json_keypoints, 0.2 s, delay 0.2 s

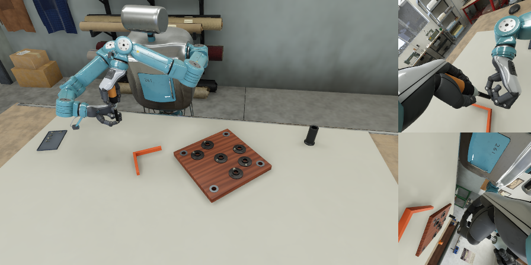R 577 -34 924, 32 87 -37, -94 35 0, 0, tips 18 39 106, 19 53 107, 7 45 64. L 588 -24 1036, -1 -3 -100, -95 31 0, 21, tips 15 -22 125, 24 -59 126, 6 -56 126. Base. Camera 1351 481 1550, -76 -16 -63, -18 98 -3
{"right": {"points": [538.6, -137.9, 969.0, 586.7, -37.0, 924.1, 567.9, -30.1, 924.1], "thumb": [17.9, 39.5, 106.1], "index": [19.3, 53.3, 107.4], "middle": [6.8, 44.9, 63.8]}, "left": {"points": [588.6, -21.2, 1156.0, 568.7, -18.0, 1035.9, 607.3, -30.4, 1036.1], "thumb": [15.3, -22.0, 124.8], "index": [24.2, -59.4, 126.3], "middle": [6.2, -55.7, 125.9]}, "base": [0.0, 0.0, 0.000]}

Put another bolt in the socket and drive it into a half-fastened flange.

{"right": {"points": [538.3, -137.8, 969.4, 586.5, -37.0, 924.5, 567.6, -29.9, 924.5], "thumb": [18.4, 41.6, 105.1], "index": [19.3, 50.6, 105.0], "middle": [6.8, 44.9, 63.9]}, "left": {"points": [588.1, -21.9, 1154.1, 575.5, -21.1, 1034.1, 599.5, -28.8, 1034.2], "thumb": [17.3, -35.9, 121.9], "index": [22.1, -49.2, 123.0], "middle": [5.9, -51.7, 123.8]}}
